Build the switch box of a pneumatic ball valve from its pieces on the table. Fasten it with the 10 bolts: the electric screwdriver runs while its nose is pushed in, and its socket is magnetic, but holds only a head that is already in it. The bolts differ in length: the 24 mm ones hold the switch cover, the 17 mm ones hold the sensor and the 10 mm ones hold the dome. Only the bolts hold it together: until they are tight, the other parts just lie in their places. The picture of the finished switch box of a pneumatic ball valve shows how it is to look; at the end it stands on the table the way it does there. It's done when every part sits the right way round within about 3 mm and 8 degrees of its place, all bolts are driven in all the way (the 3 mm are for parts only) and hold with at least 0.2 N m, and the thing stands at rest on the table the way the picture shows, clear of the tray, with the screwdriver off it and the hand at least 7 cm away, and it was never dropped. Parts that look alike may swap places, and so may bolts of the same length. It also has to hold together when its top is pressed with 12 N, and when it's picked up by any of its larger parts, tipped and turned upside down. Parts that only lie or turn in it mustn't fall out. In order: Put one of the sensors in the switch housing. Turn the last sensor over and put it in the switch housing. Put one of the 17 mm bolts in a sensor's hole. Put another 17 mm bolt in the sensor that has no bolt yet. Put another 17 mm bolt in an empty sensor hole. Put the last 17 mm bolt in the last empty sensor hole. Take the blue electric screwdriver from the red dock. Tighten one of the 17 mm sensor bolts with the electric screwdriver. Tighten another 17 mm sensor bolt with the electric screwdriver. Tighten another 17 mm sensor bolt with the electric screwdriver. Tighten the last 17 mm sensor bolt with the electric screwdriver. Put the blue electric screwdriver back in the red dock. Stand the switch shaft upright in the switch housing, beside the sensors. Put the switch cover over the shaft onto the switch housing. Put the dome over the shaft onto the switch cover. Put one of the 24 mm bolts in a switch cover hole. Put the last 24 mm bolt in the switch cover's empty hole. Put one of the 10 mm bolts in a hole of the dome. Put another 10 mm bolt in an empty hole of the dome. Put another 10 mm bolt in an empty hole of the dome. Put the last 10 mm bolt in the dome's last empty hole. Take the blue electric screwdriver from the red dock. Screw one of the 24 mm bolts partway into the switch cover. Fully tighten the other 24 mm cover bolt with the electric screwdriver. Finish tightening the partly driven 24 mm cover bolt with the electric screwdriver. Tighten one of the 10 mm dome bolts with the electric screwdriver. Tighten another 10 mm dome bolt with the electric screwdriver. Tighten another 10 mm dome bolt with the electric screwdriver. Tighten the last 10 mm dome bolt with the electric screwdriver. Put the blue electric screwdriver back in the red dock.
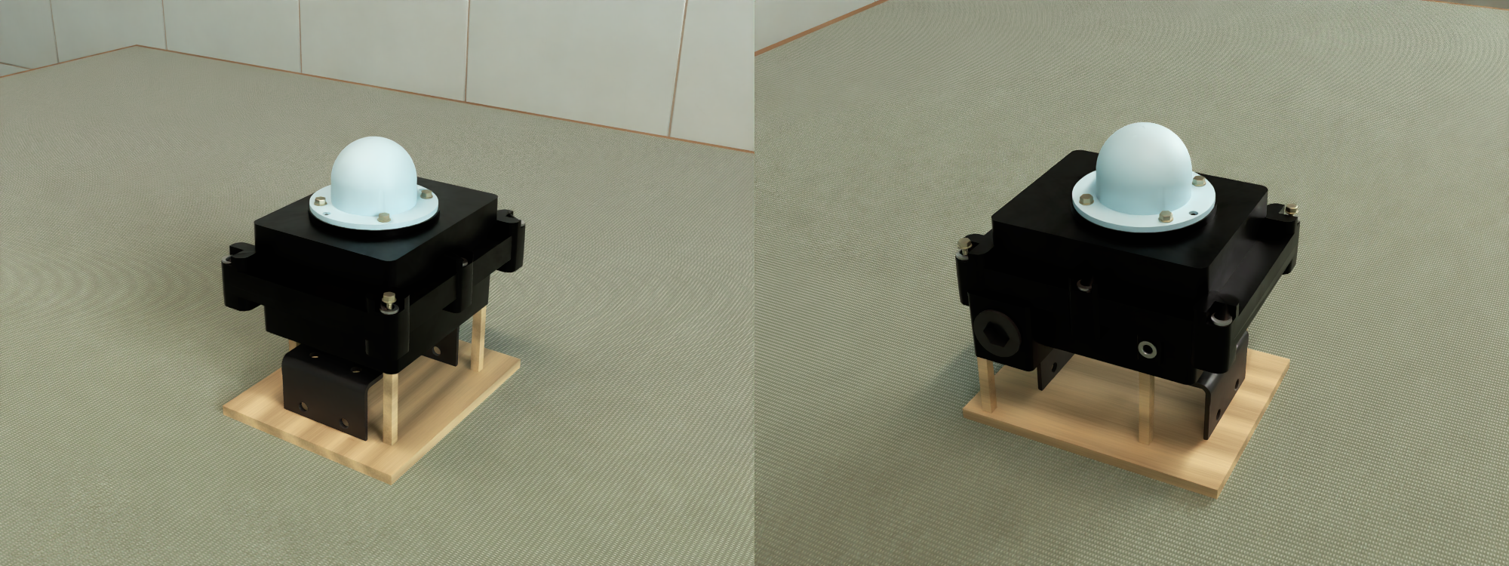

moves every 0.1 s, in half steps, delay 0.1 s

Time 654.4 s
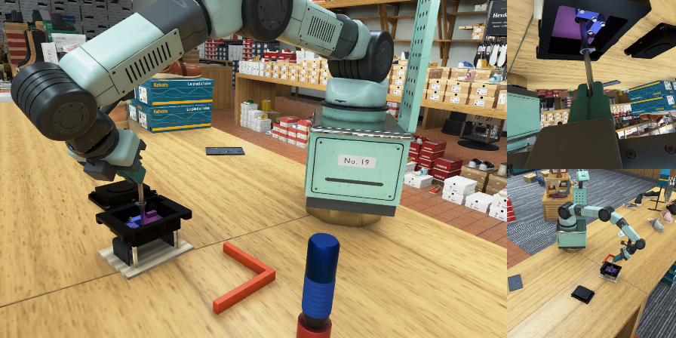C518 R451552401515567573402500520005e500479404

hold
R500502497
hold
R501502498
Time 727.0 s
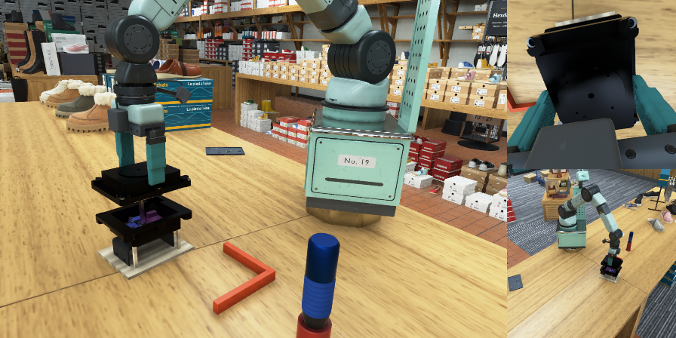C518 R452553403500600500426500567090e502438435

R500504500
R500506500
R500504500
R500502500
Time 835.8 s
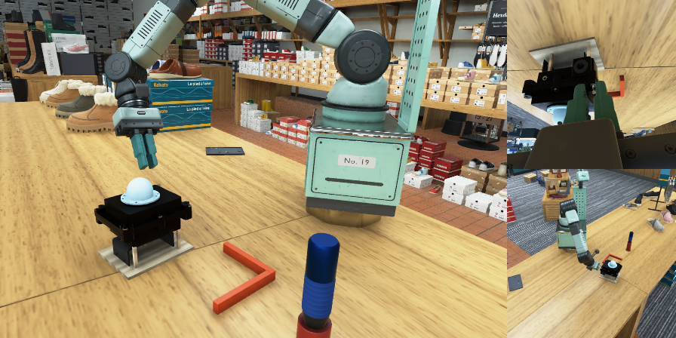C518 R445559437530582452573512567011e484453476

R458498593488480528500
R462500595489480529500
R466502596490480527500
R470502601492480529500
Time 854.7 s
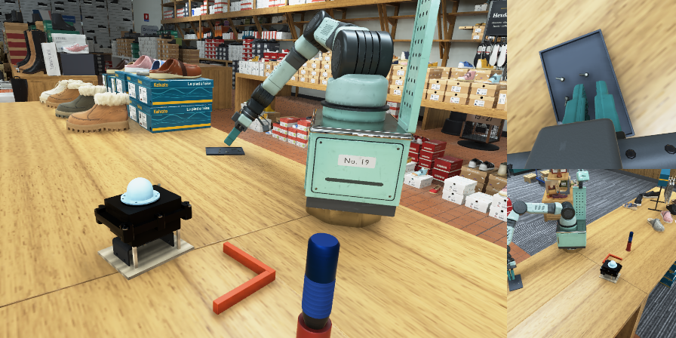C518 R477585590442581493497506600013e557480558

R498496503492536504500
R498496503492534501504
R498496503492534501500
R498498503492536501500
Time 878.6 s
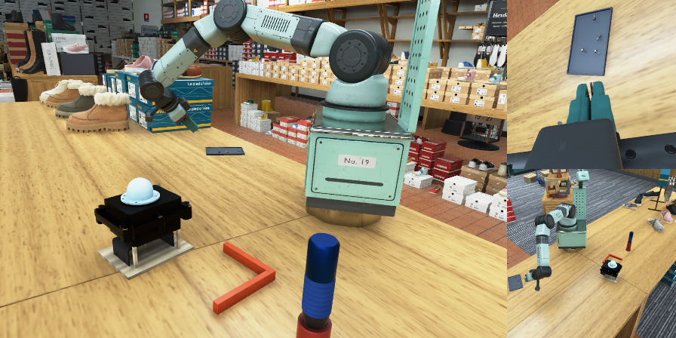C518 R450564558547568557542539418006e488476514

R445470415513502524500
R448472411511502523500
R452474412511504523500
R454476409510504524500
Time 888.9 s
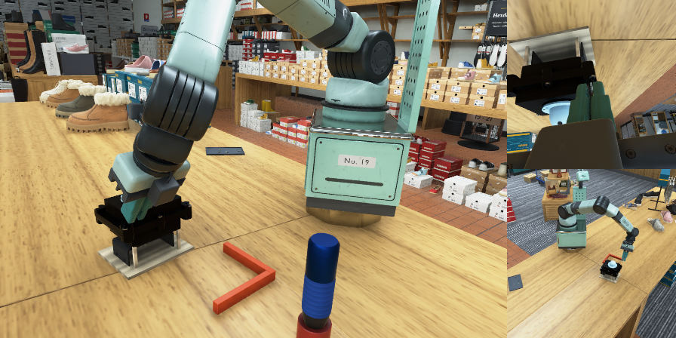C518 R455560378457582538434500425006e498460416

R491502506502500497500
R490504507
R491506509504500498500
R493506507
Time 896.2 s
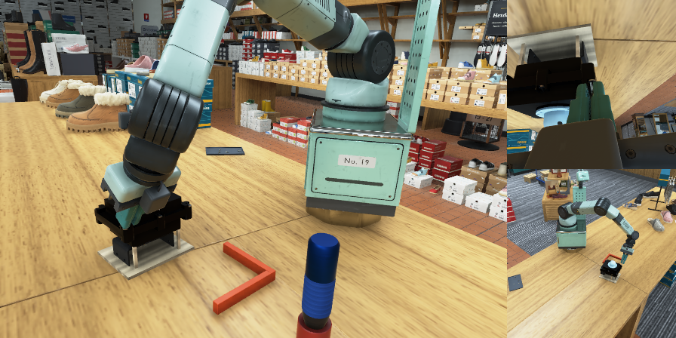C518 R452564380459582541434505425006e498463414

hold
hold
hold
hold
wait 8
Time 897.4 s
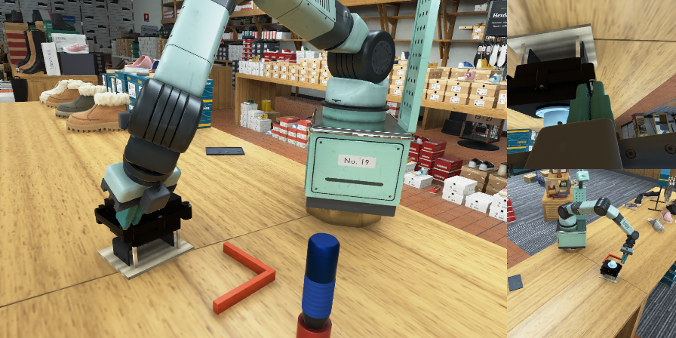C518 R452564380459582541434505425006e498463414

hold
hold
hold
hold
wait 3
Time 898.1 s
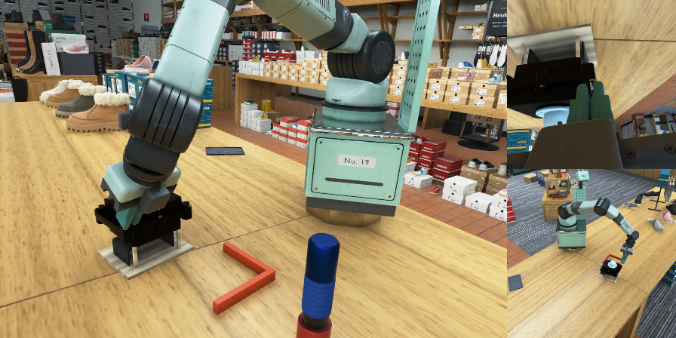C518 R452564380459582541434505425006e498463414

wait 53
R499502502
hold
hold
R502502501
hold
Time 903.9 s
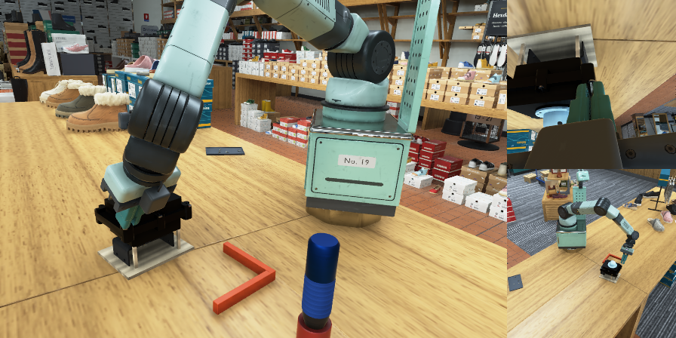C518 R452564381459582541434505425006e498463414

hold
hold
hold
hold
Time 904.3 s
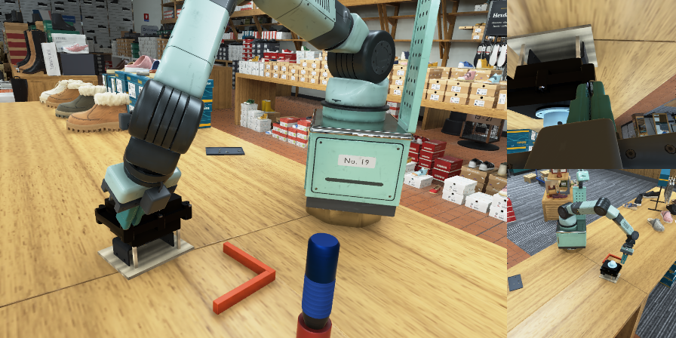C518 R452564381459582541434505425006e498463414

R500502500
hold
hold
hold
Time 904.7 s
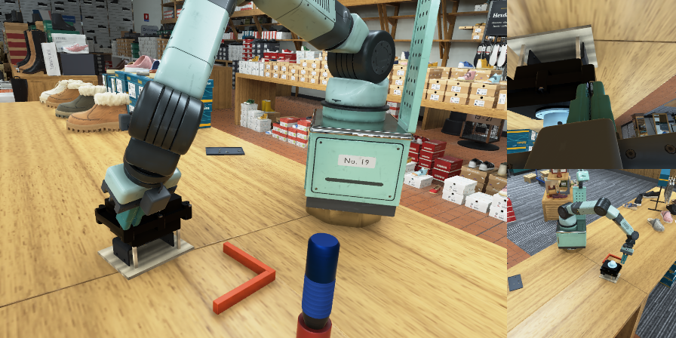C518 R452564381459582541434505425006e498463414

hold
R500502500
hold
hold
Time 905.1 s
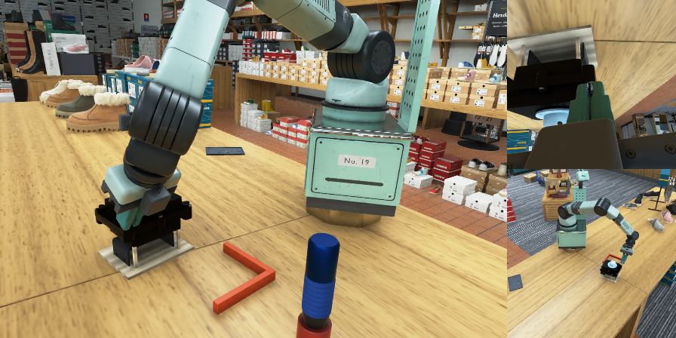C518 R452564381459582541434505425006e498463414

hold
hold
hold
Re507498493
hold
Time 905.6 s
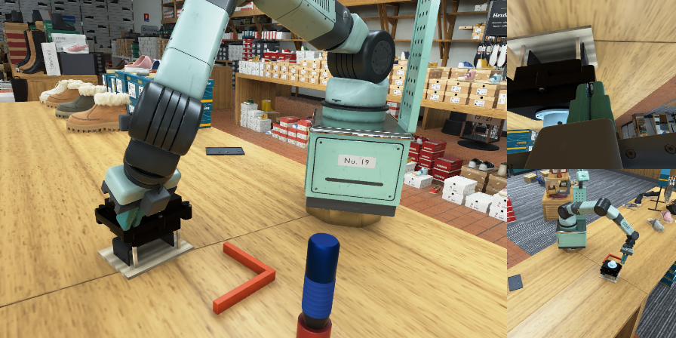C518 R452565381459582541434505425006e498463414

hold
hold
hold
hold
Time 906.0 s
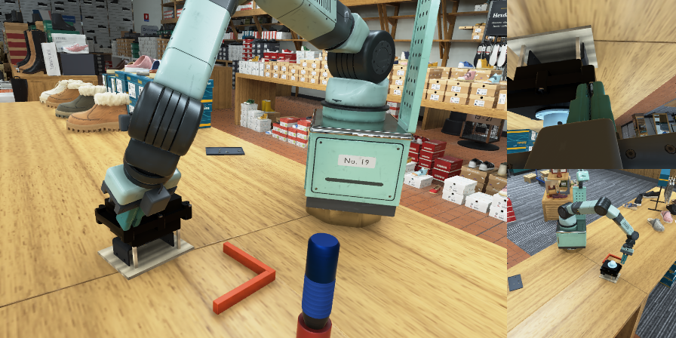C518 R452564381459582541434505425006e498463413

hold
hold
hold
hold
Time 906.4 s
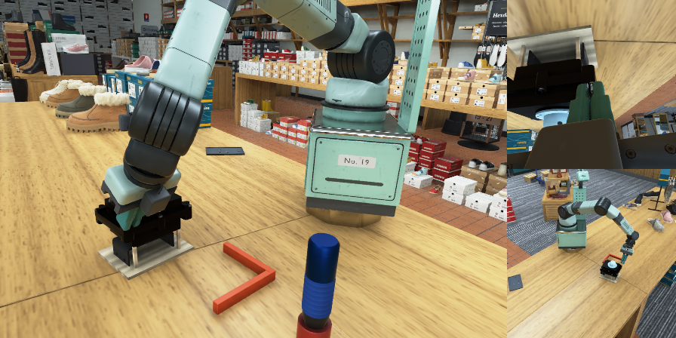C518 R452565381459582541434505425006e498463413

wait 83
R500502500
R500504500
R500506500
R500506500
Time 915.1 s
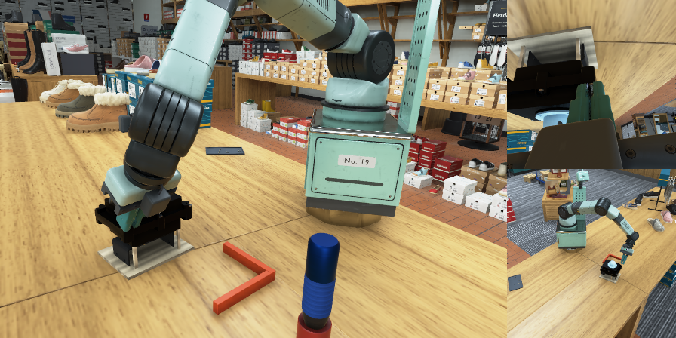C518 R452565381459582541434505425006e498463413

R500506500
R500504500
R500504500
hold
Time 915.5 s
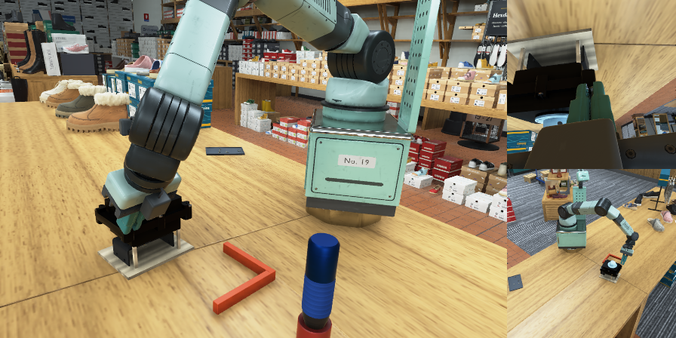C518 R452566381459582541434505425006e498464413

R500502500500500500505
hold
hold
hold
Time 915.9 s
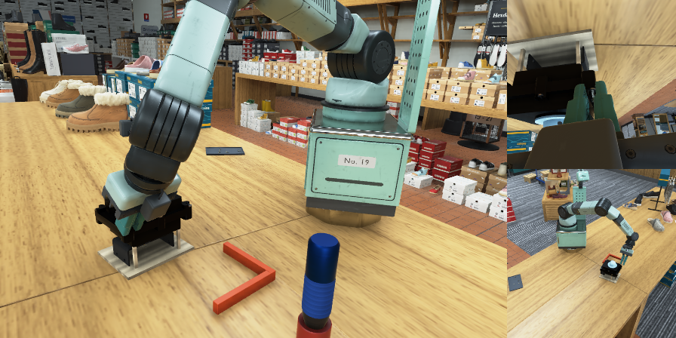C518 R452567381459582541434505425011e498464413

hold
R500496500
R501492498
R505484496
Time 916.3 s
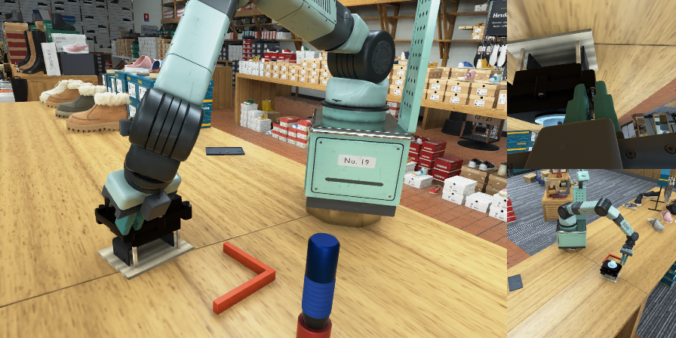C518 R452566381459582541434505425011e498464413

R509476494
R515466493500496503500
R519460494499490504500
R524456497498482506500
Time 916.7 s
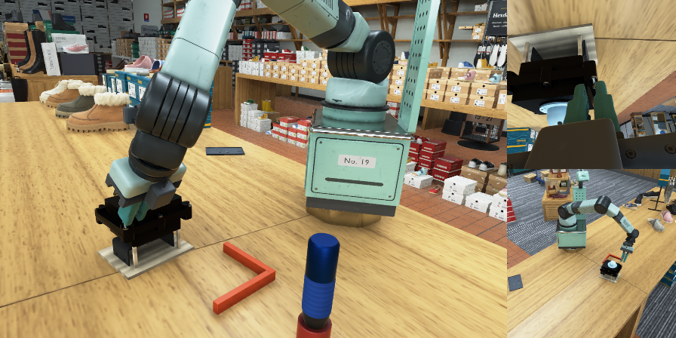C518 R454560379457581540435504424011e500460413

R529458504497476505500
R531462512495470504500
R527468524492466504500
R520476541492466501500
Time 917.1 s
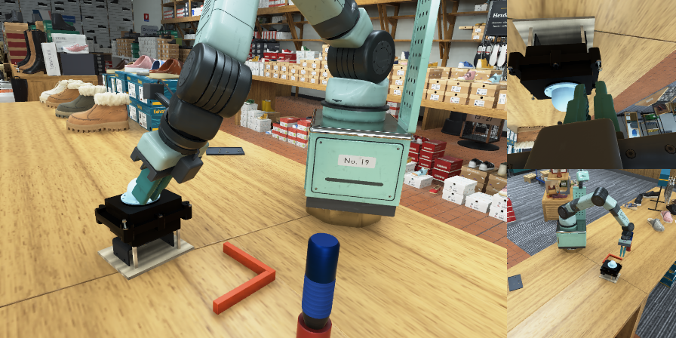C518 R460552381448580528451499413011e505448418

R510484559490468497500
R498488575489470495500
R491492585490474493500
R484498592490478493500
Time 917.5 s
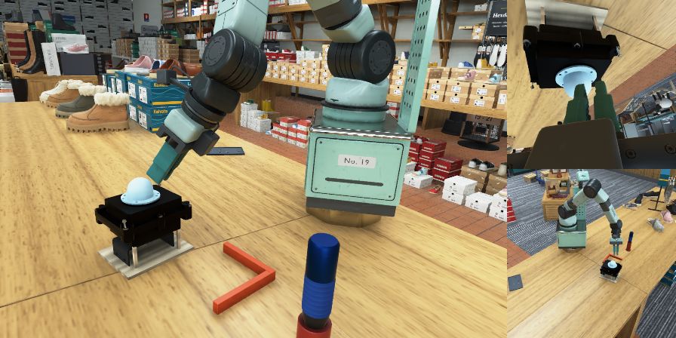C518 R462548394445583509473493404011e509434430

R479504595493480493500
R478506597494482491500
R475506597496484492500
R474508599499486492500
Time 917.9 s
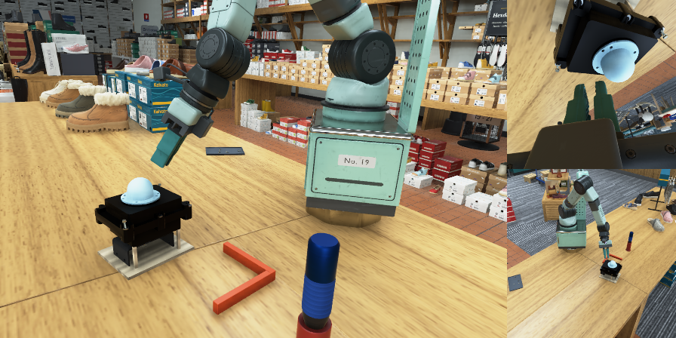C518 R457549415449586497487489402011e509427446

R475508597499486492504
R478510600500486493500
R480510601501486491500
R479512603501486491500
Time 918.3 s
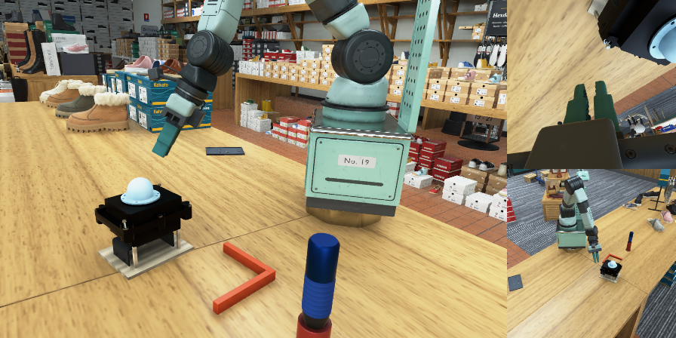C518 R452551433454588492495489401011e507426462

R480512601503488492500
R484514602504488491500
R487514601504488491500
R489514605505488489500
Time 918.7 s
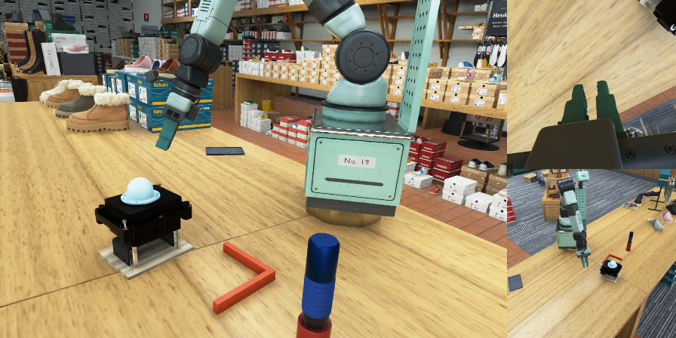C518 R448554457462592490505491401015e506427475

R492516605505488489503
R495516604506488487500
R499518605506490487500
R502516604506490487497
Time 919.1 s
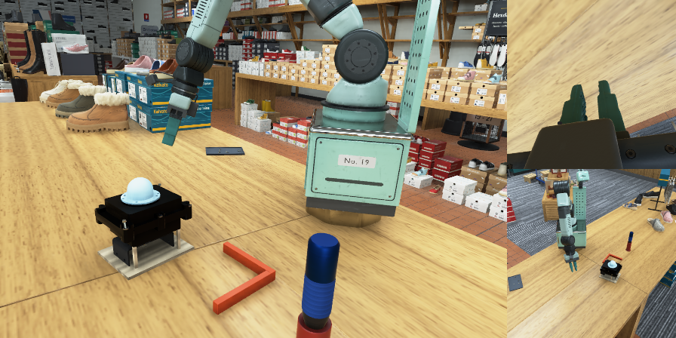C518 R446557479471595490514494401018e504430482

R506518605506490487500
R506518605508490486497e484526533
R510520603508490486500
R515520604508490486500
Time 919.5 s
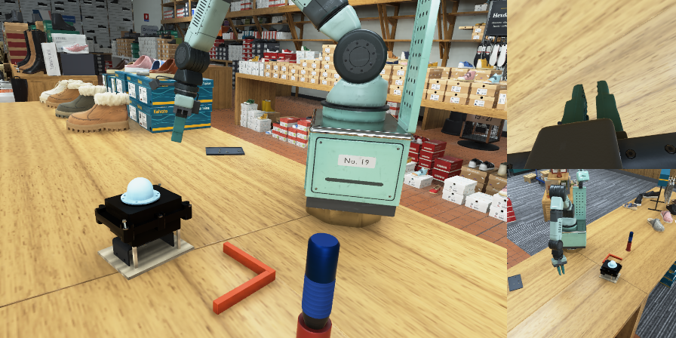C518 R447561502481598493521497402015e501434489

R519520602508490486500
R523520602509490484500
R527520603507492483500
R530518602507492483500
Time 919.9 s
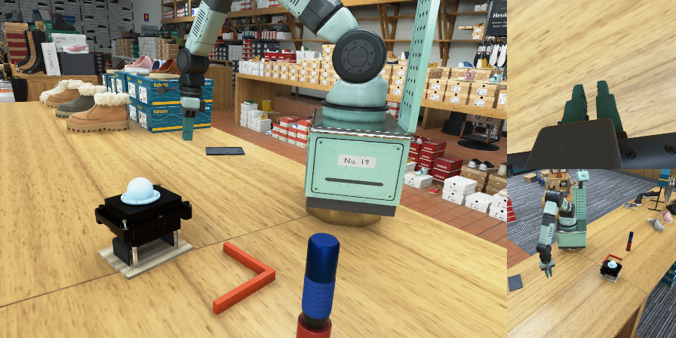C518 R452565524493600498528500404015e497441496

R533518602508492481500
R537520600508492481500
R543520599508494481500
R548520595507494483500
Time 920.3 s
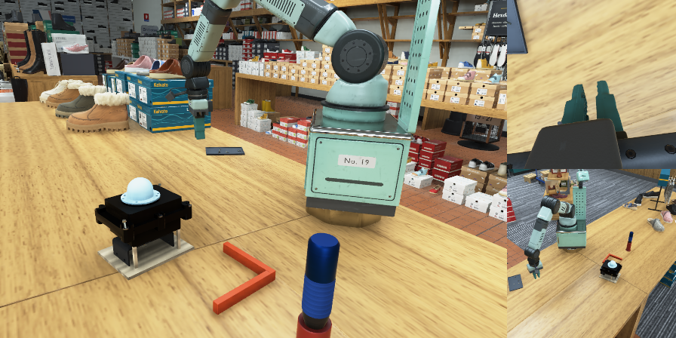C518 R458569543504600502533501406015e494450503

R550522592507494483500
R557524592508494481500e498544540
R557526585508494481500
R563528584507494480500
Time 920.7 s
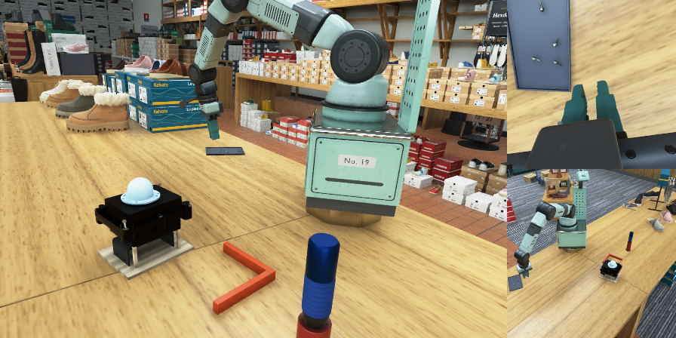C518 R470574566519598509538501407015e493459511

R562526576506496482500
R557524565507496483500
R545520551506496487500
R533514536504498491500
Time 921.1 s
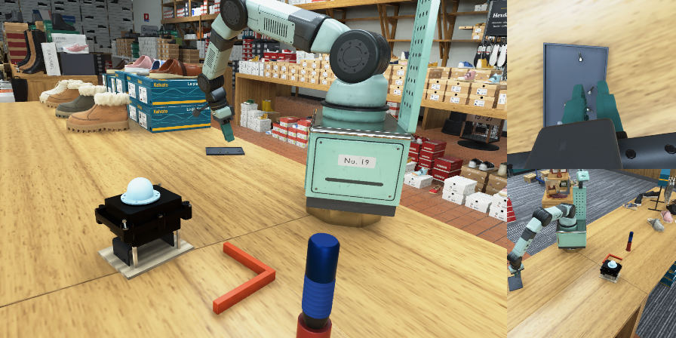C518 R483580581531594514541500409015e493469518

R521508522502500494500
R510504510
hold
hold
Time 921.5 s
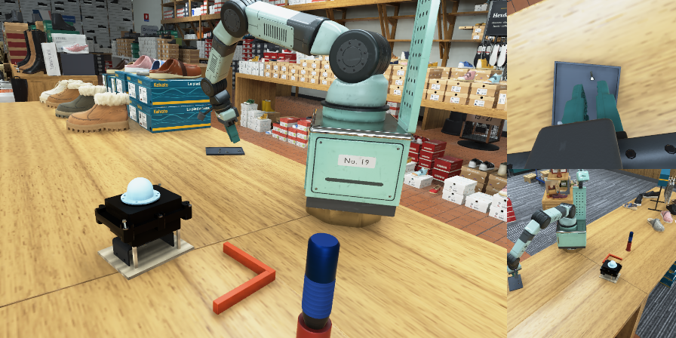C518 R486581585534593515541500409015e493473521

hold
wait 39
R502500501502500497500
R502502501505500493500
R503506502506500487500
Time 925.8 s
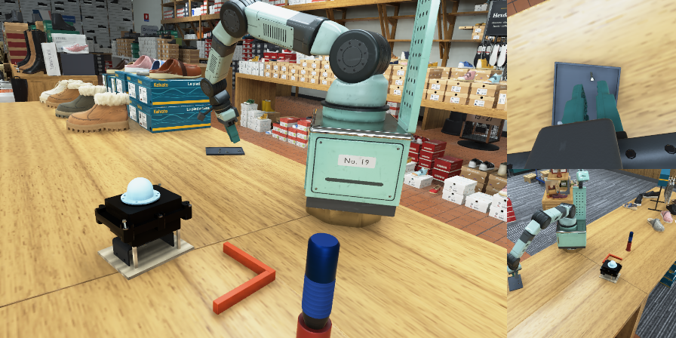C518 R487581585536592516541500409015e493473520

R507508505508500481500
R508510503510498475500
R509512504512498469500
R508512503515500469500
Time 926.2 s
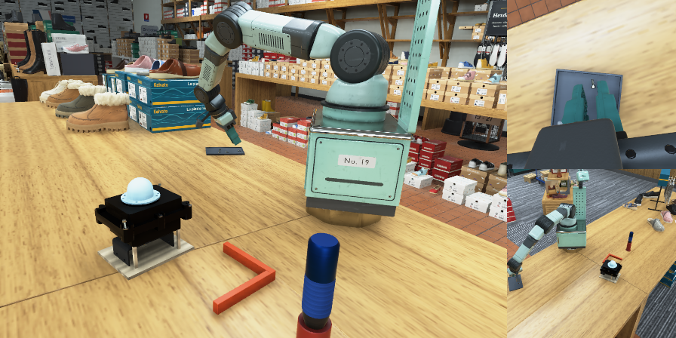C518 R488583586547586521542500409015e488480516

R508512503515500469500
R508514503512498472500
R509514504511498478500
R508512503509500484500
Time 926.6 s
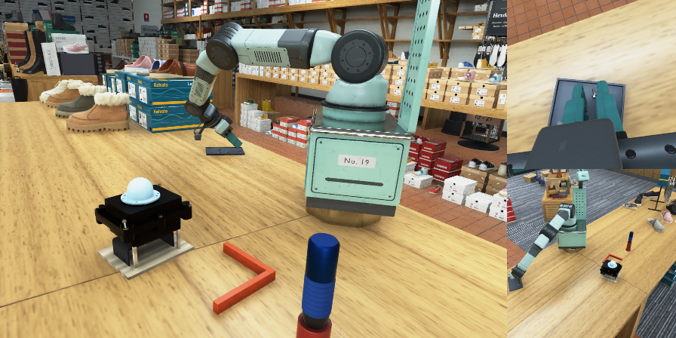C518 R490585586564571529542500409015e483494512

R506512502505500489500
R503510502
R502508501
hold
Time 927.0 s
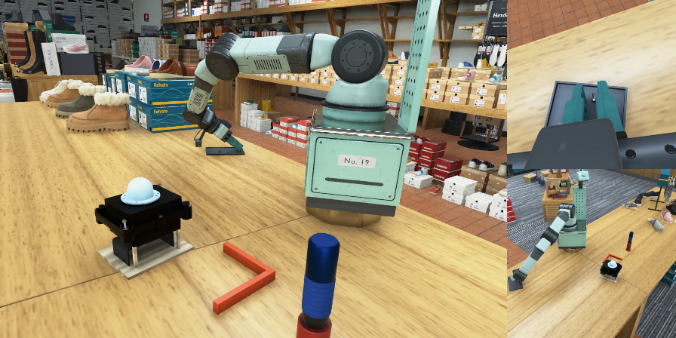C518 R491588587569564533542500409015e483502511

hold
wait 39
R500502500
R502504501
R503506500
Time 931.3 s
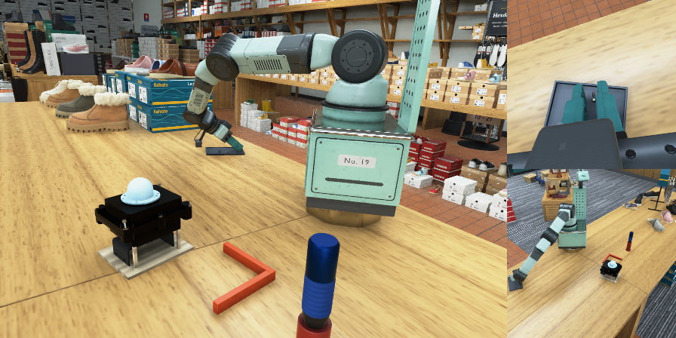C518 R491588587569564533543500409015e483502511

hold
R500504500
hold
hold
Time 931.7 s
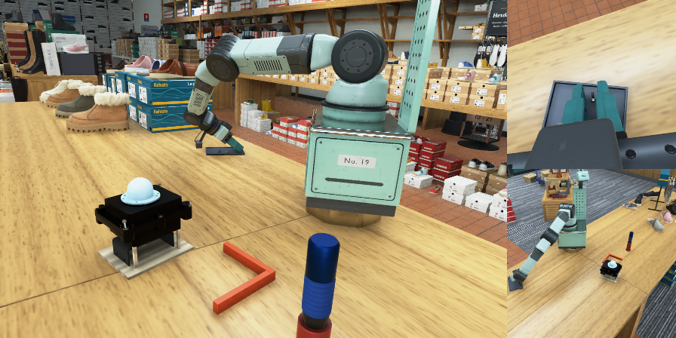C518 R491589587569564533542500409015e483503511

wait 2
R500502500500500500497
hold
R500502500500500500497
hold
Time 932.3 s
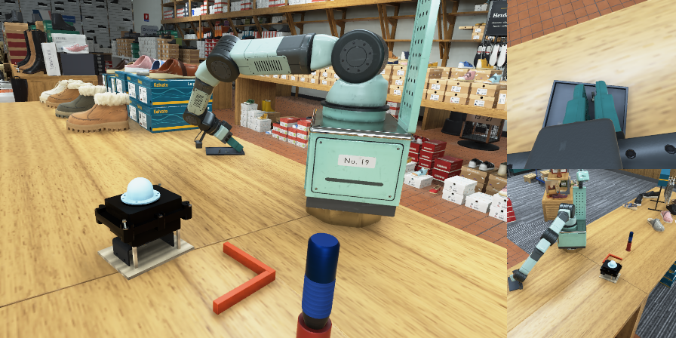C518 R491589587569564533542500409009e483503511

R503502500500500500497
hold
hold
R500500500
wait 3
Re497508493
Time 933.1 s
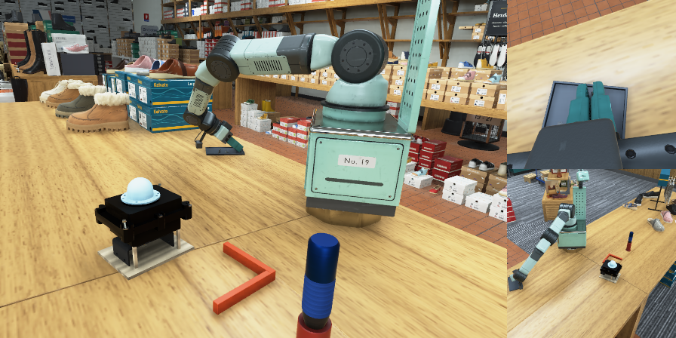C518 R491589587569564533542500409006e483503511

hold
hold
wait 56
R500498500
R500494500
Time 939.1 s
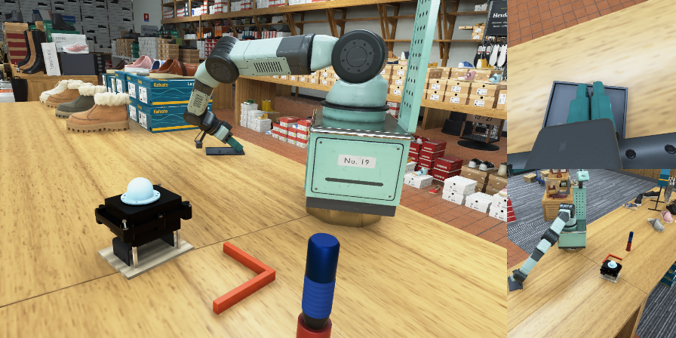C518 R491589587569564532542500409006e483504510

R495486497498498499500
R487478491496494499500
R473468483491490499500
R461458475487484498500
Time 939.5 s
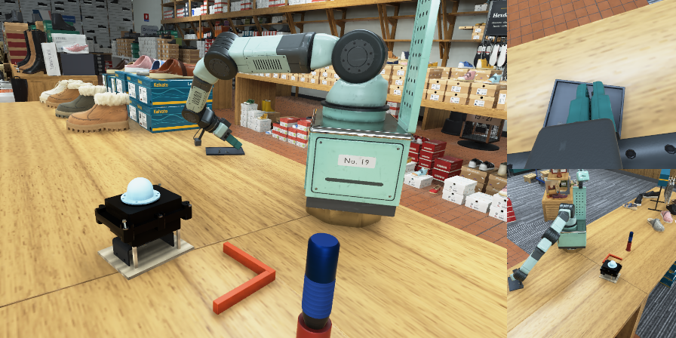C518 R489586586569565533545498411006e482501509

R449454464483478496500
R441454455481474496500
R437456450479470495500
R441460448479470492500
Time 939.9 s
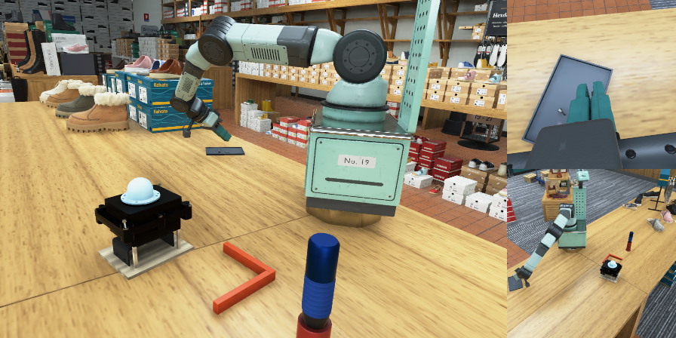C518 R478576578564567536559486421006e479491502

R441464446479470492500
R441464446479470492500
R443466445479470492500
R446470445480470493500
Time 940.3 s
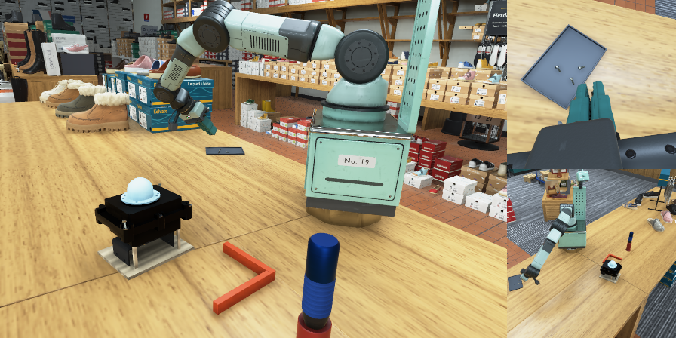C518 R466568566560570540574471440006e477483494

R447472443480470493500
R450472440481470492500
R450474435480470491500
R454476438480470491500
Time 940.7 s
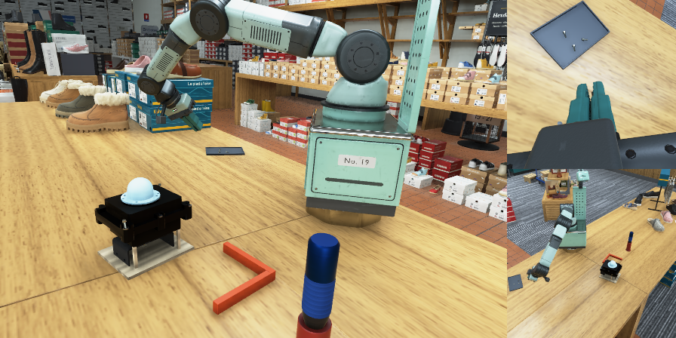C518 R455562553555572542583459463006e477476487

R456476437483470490500
R458474435483468490500
R460478435483468490500
R463478435483470490500
